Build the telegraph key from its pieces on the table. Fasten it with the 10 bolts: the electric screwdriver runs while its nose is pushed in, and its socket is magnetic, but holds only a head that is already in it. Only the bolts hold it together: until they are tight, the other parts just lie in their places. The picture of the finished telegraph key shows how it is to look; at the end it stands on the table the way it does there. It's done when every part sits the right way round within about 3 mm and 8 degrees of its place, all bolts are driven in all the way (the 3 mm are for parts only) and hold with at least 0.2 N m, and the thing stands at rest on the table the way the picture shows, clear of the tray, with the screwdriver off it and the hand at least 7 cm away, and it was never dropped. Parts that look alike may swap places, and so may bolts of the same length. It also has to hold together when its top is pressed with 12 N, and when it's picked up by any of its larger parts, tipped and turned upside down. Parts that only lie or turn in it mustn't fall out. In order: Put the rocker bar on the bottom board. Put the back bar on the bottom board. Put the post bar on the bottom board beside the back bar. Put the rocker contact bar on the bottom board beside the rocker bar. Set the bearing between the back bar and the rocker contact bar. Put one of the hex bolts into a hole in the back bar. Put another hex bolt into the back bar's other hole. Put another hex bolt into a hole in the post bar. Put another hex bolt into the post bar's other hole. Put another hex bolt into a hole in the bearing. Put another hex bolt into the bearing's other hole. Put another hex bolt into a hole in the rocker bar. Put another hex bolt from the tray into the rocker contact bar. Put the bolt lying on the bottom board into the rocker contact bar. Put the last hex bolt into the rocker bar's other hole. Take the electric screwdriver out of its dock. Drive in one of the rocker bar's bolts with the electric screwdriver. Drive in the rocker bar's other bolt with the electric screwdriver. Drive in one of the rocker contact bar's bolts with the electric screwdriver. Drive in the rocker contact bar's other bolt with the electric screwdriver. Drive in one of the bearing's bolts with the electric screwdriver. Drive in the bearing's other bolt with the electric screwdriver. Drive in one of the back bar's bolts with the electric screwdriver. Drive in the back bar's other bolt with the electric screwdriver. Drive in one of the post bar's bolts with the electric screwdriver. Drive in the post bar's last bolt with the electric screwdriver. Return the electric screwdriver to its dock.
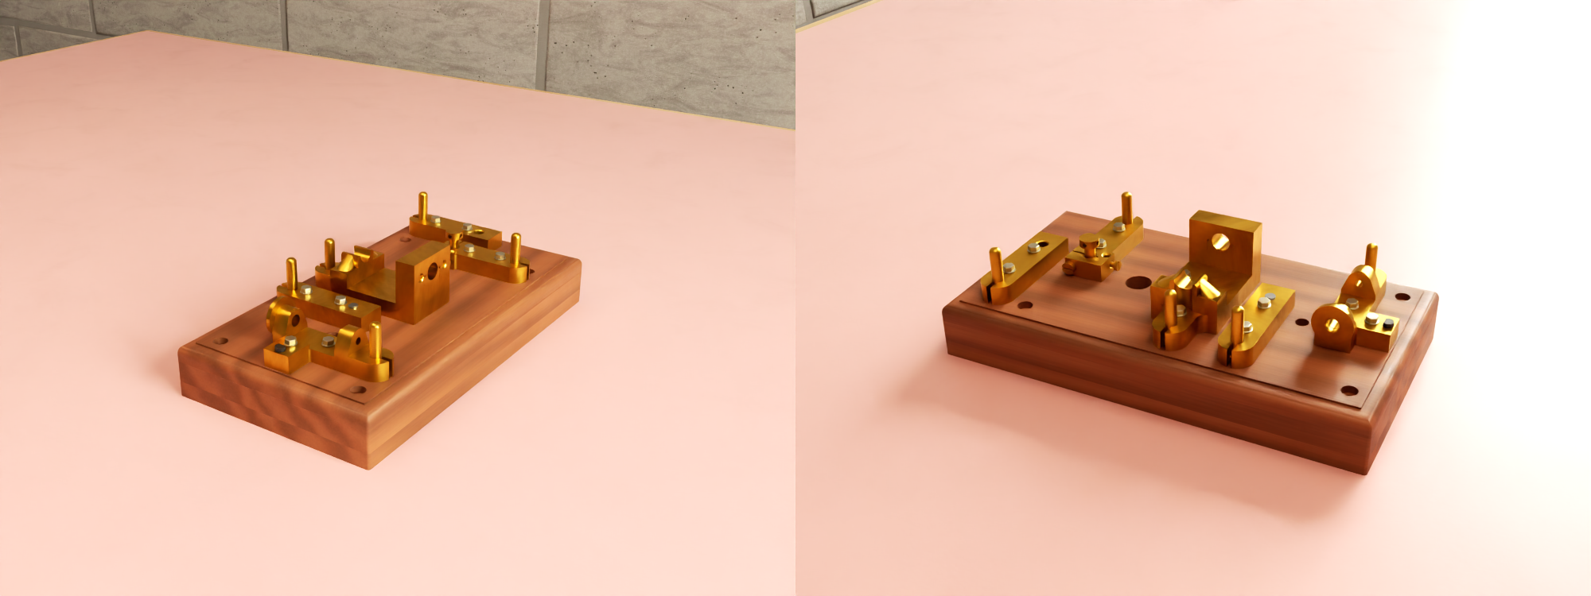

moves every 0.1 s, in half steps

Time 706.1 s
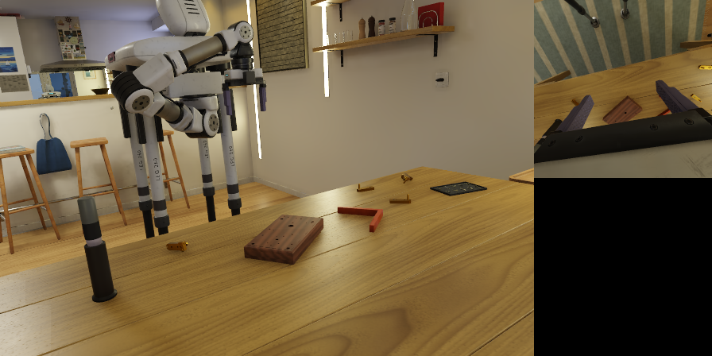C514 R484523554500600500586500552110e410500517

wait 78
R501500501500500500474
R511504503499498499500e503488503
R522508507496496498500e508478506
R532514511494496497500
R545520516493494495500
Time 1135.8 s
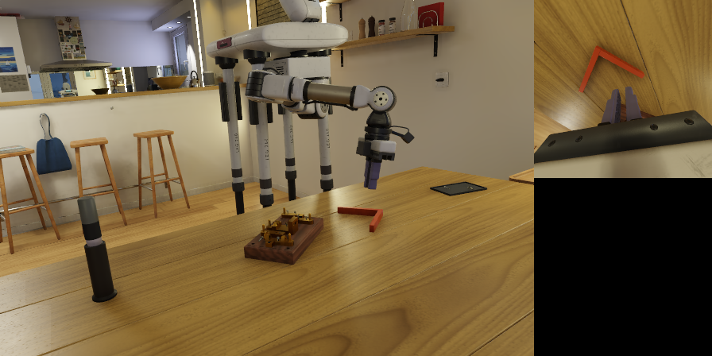C514 R567574499482598493533499406011e499503545

R580498552494464517500
R580498549494464517500
R583498549491464517500
R584498551489464515500
R585500549488462514500e583494478
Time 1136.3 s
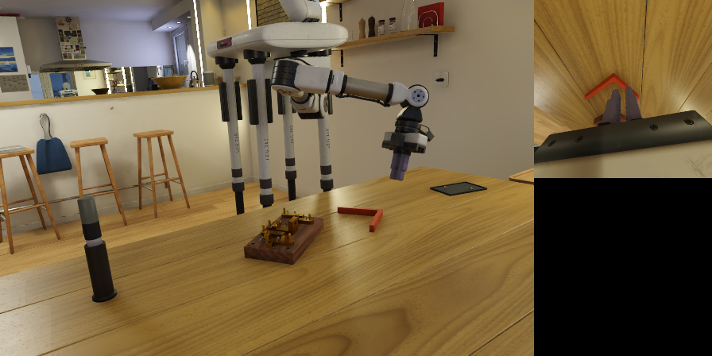C514 R590574513472593477563500422011e519497538

R584502548488462514500
R584504551487464512500
R585502552485464511500
R583502552484462509500
R581502551484462509500
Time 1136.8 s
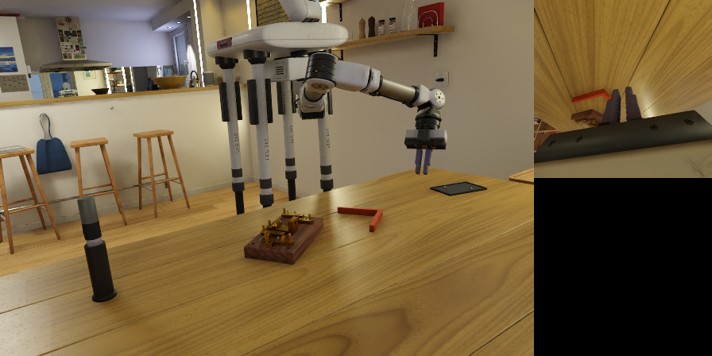C514 R611574526473586457584500446011e544496536

R584504553483462508500
R587504554483462508500
R588506549481462506500
R590508545480462505500
R588510549480462502500
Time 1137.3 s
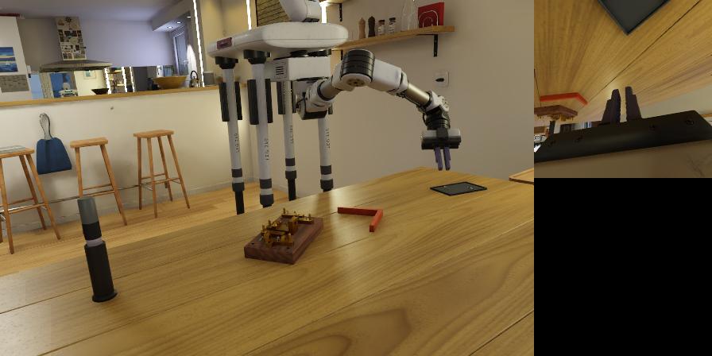C514 R636576541488574434598500483011e571496540

R585510552482462501500e579514528
R583510549482462501500
R579510545480462499500
R574514543482464498500
R566518540486468497500
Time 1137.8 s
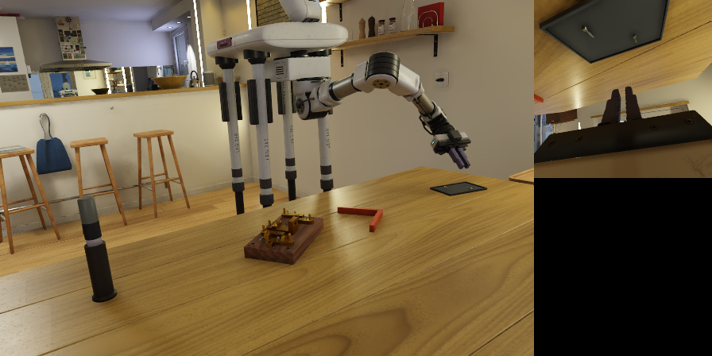C514 R657579552511562422599500515011e590499549

R548526529490478498500
R530532518494486497500
R512530510
R501520504
R500510503500500500500
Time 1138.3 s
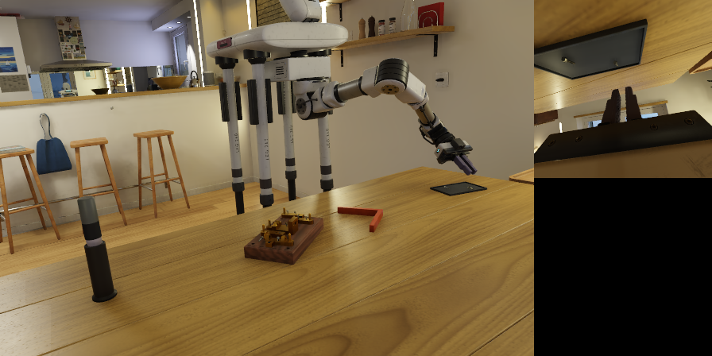C514 R666586558524556421596500529011e597503552

hold
hold
hold
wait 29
R497502500
R496508501500498500500
